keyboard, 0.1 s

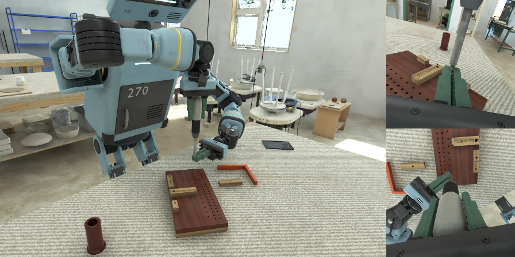R 20 255 770, 0 100 0, -93 0 -36, 35. L 27 424 777, -70 8 -71, -71 0 70, 3. Base. Camera 1303, 1 37 93, 100 -4 0

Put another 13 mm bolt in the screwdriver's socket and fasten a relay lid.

R> f2 x34 L> r1 z3
